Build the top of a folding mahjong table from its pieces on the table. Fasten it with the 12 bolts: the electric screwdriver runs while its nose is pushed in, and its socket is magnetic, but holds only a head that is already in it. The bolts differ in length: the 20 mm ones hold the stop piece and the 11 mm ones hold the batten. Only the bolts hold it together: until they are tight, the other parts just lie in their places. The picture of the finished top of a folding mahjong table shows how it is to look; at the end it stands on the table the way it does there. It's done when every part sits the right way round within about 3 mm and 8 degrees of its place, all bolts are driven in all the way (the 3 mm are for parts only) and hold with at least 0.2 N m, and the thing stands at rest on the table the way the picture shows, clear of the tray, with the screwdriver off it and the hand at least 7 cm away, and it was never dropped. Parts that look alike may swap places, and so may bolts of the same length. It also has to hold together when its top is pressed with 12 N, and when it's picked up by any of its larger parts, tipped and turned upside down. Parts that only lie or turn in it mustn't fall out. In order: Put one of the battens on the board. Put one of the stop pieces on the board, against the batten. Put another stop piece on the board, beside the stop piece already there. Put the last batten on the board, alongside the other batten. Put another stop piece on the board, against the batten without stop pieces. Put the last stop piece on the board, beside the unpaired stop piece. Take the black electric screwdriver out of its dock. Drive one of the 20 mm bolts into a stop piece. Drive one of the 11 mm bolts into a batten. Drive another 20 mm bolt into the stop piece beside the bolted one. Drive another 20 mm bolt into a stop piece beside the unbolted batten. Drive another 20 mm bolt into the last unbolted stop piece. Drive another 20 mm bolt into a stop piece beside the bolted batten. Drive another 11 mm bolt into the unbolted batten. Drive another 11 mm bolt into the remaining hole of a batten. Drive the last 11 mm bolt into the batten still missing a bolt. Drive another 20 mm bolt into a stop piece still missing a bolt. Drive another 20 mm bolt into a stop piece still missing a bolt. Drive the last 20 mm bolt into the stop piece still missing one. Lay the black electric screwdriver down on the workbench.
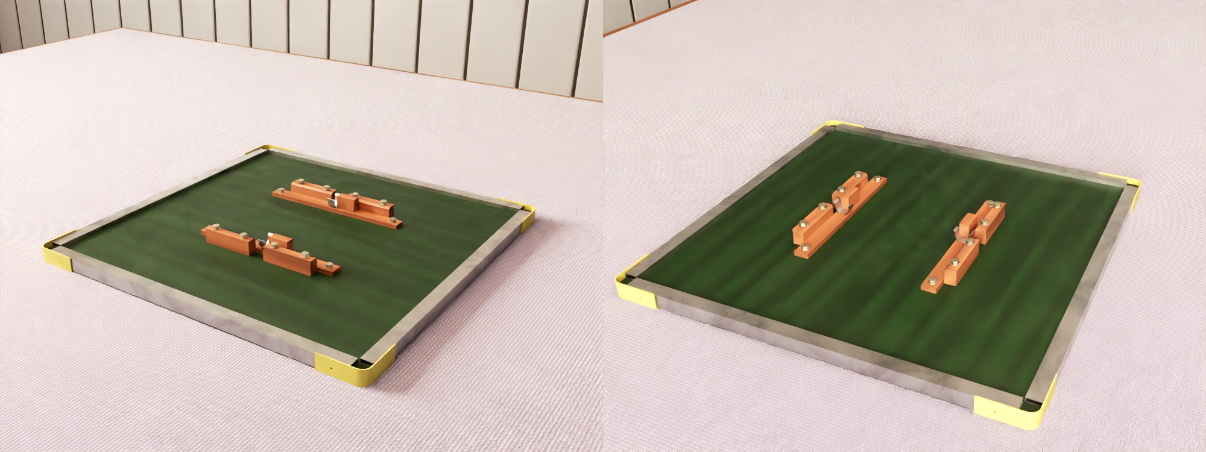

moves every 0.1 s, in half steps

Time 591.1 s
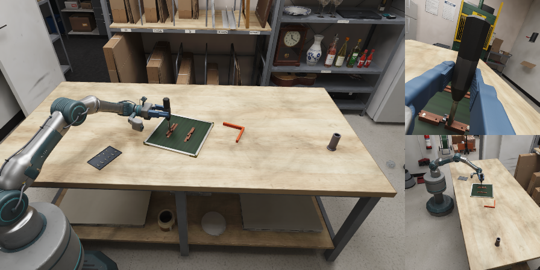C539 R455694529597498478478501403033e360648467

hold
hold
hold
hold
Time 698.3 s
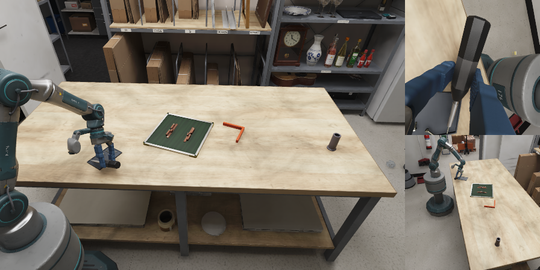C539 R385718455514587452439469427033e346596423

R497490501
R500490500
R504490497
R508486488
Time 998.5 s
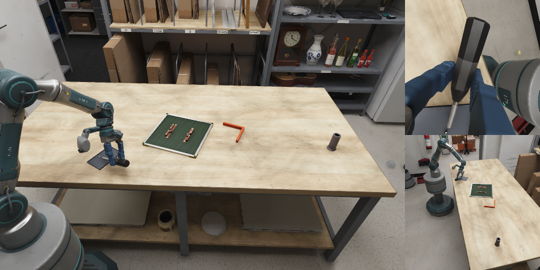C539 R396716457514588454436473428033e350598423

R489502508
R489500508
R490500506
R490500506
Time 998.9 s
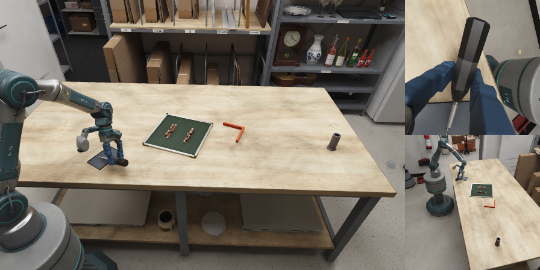C539 R394718459514588454436473428033e350598425

R489500508
R489500508
R494498504
hold
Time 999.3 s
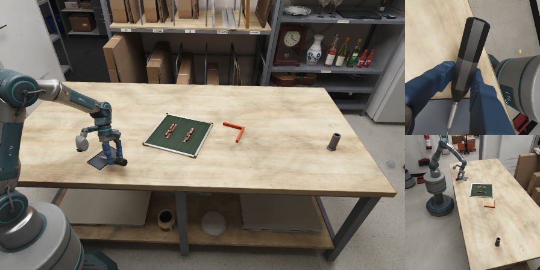C539 R393718460514588454436473428033e350599426

hold
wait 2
R498496504504496497500
R495500509506492496500
R494500512505490496500
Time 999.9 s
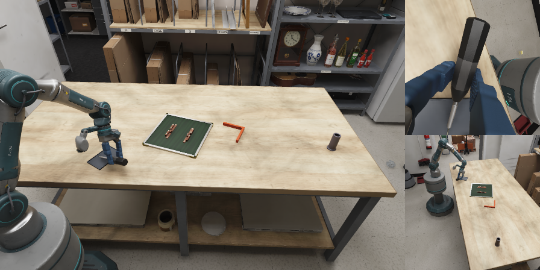C539 R392719461516589457438475426033e349598425

R494498512502492496500
R493498510
R492498507
R493496501490504502500
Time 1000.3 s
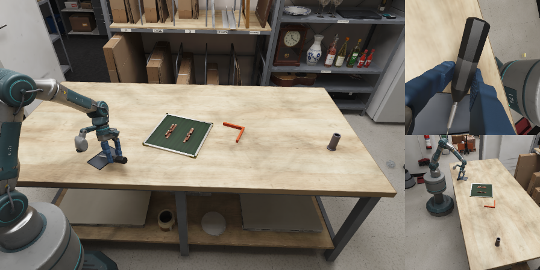C539 R391719463518589459440477423033e348598426

R492494498479510510500
R493494501472514515500
R493494501471514517500
R494494499479510510500
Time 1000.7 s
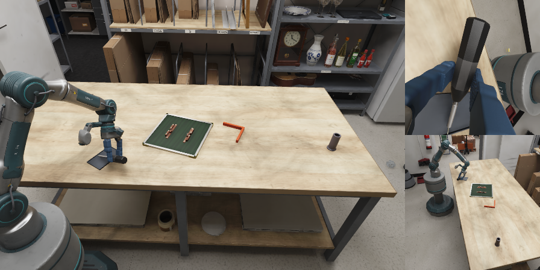C539 R391718463505582443438458434033e353605434

hold
R495496497496502498500
hold
hold
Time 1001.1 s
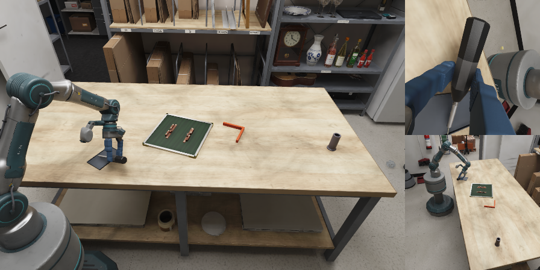C539 R390717463502580440437454437033e354606436

hold
R496496498
R496494498
R496492500
R496490500
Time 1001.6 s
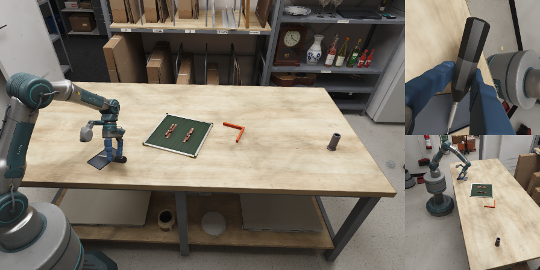C539 R390717463503580440437454437033e354606436

R498490499
R502490496
R507488490
R513484484
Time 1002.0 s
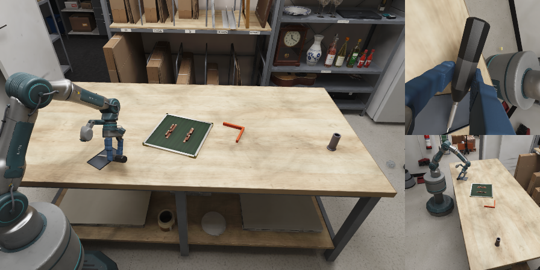C539 R391715462502580440437454437033e354606435

R516480477
R516478472
R510482480
hold
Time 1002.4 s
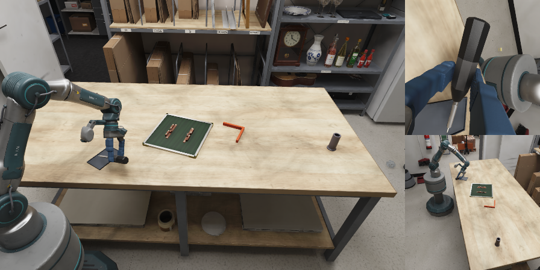C539 R394712458502580440437454437033e355603431

hold
R498496499
hold
hold
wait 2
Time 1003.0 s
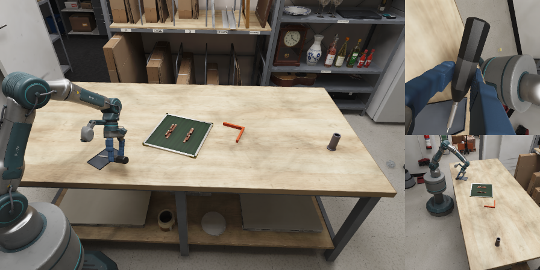C539 R394712458502580440437454437033e355604431

hold
hold
hold
hold
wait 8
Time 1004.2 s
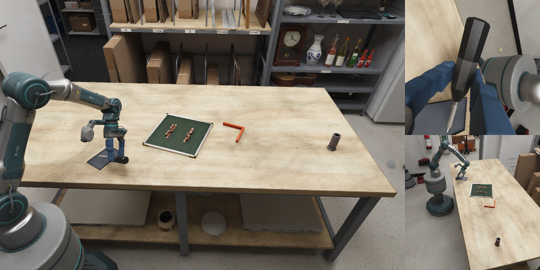C539 R394712458502580440437454437033e355604431

hold
hold
hold
hold
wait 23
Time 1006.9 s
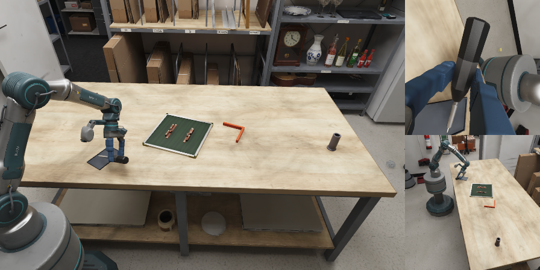C539 R394712458502580440437454437033e355604431

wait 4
R500488500
R504474502501498498500
R518464509499494493500
R536458521494488486500
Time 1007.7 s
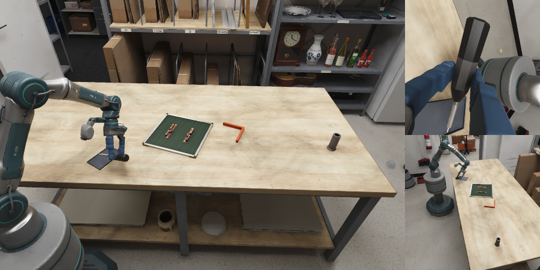C539 R396708459505580440438455436033e354603430

R550460534491484478500
R557460543491480473500
R566460547492476471500
R574460549492476471500
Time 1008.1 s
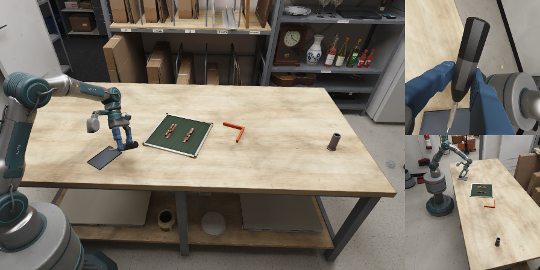C539 R408701468527573437440462430033e353606435

R581460553493478470500
R584458554493478470500
R586460555493478470500
R587462554493480470500
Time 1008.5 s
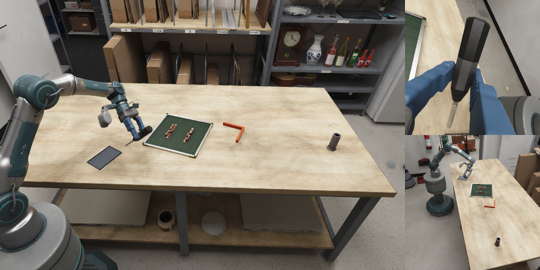C539 R426693479550562439444470423033e356611441

R590466553495482470500
R594470553495482470500
R595472551495482470500
R595474551496482469500
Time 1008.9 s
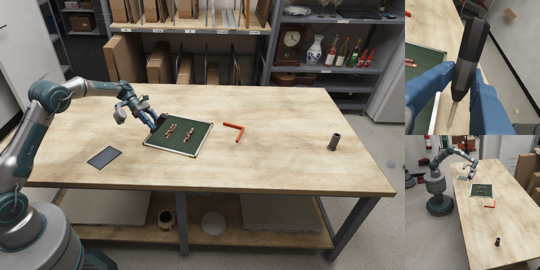C539 R446687491568548444448477418033e361620448

R592474549496482469500
R588474547497480467500
R582476546498480465500
R575478543498482465500
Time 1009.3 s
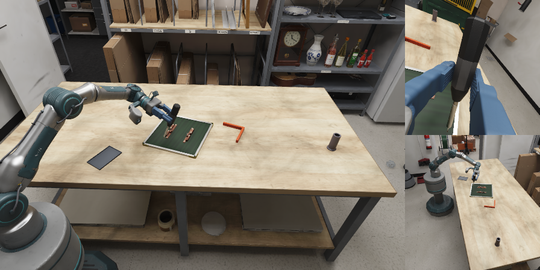C539 R465683501583529452454486412033e367631454

R564482537498484465500
R552484531499484466500
R538488526500484469500
R528492521501488471500
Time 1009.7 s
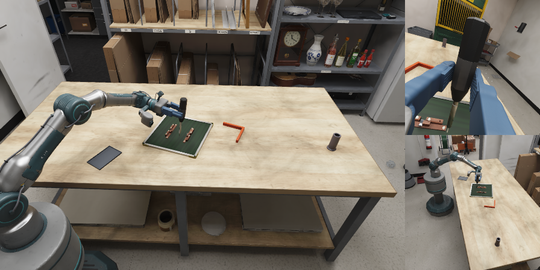C539 R476680508592508462462495408033e371639457

R524502515500492478500
R521508511499494484500
R515512506
R504514500
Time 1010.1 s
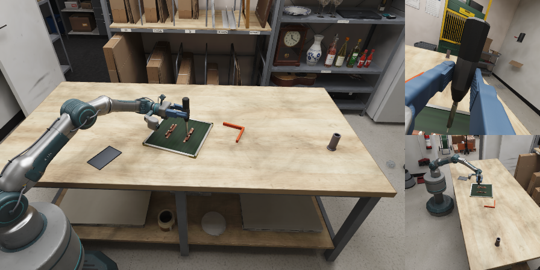C539 R481683511594497466466499406033e374646459

R499508497
R497502496
hold
hold
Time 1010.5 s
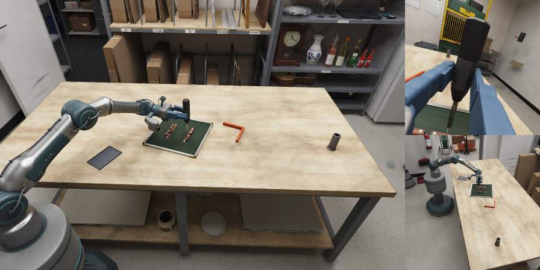C539 R481684511594497466466499406033e374647459

hold
hold
hold
hold
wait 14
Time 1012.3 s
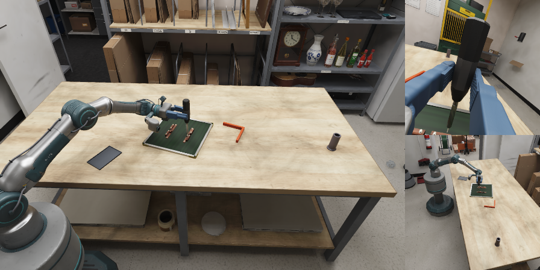C539 R481684511594497466466499406033e374647459

hold
hold
hold
hold
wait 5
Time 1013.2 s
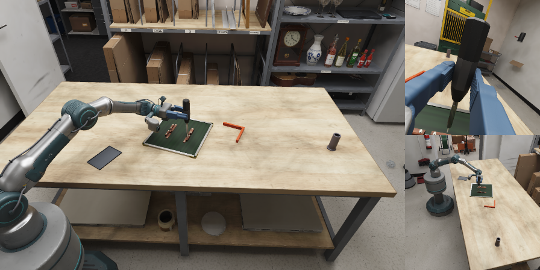C539 R481684511594497466466499406033e374647459

hold
hold
hold
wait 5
R497498496
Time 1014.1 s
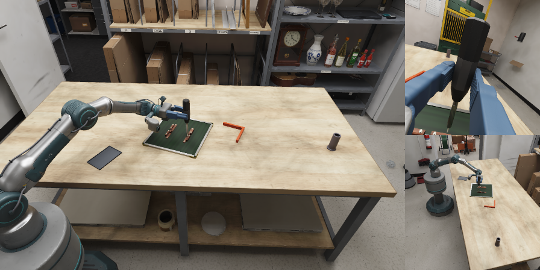C539 R481684511594497466466499406033e374647459

R497502496
R497504496
R497504496
R496502495
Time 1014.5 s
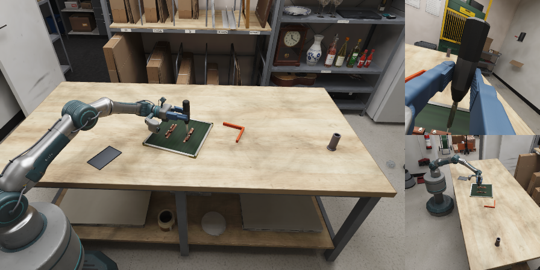C539 R481686511594497466466499406033e374648459

R496502495
R495502497
R496502498
R496500498
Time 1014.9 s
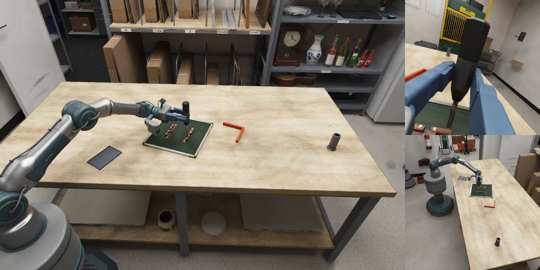C539 R481688511594497466466499406033e374648460

hold
hold
hold
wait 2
R499498497
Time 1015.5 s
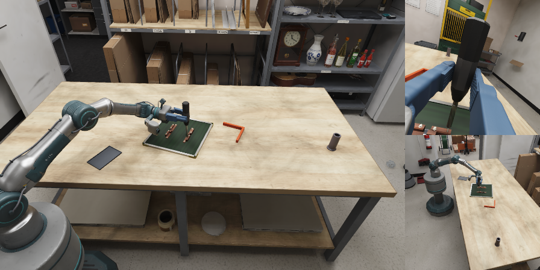C539 R481688511594497466466499406033e374648460

R499502497
R499504497
R497504496
R499504497
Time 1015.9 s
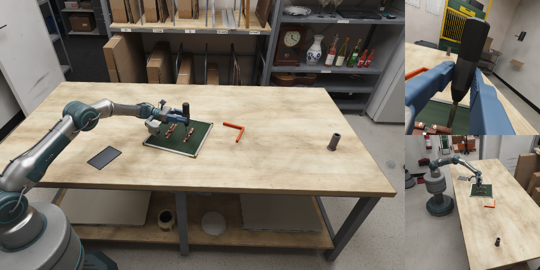C539 R481689511594497466466499406033e375649460

R499504497501500498500
R499502497
R497500496
R497502496
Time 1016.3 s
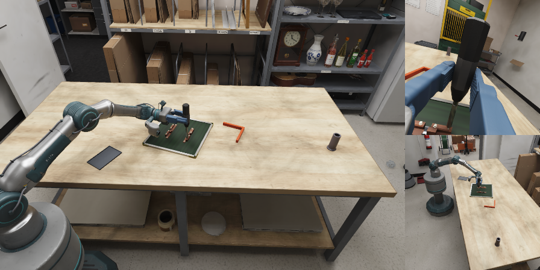C539 R481691511594497466466500406033e375650460

R499506497
R499508497
R499506497
R499506497
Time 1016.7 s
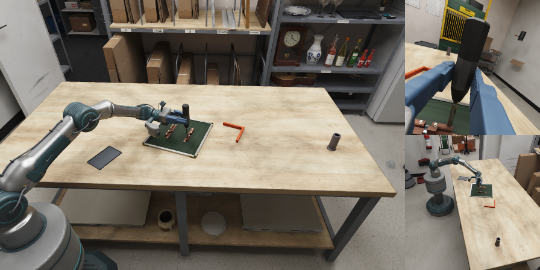C539 R481691511594497466466500406033e375650460

hold
hold
hold
R499504497
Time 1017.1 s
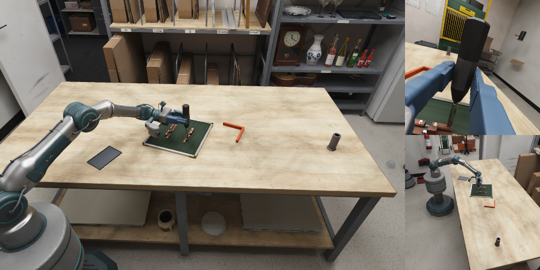C539 R481692511594497466466500406033e375651460

hold
hold
hold
R499504497
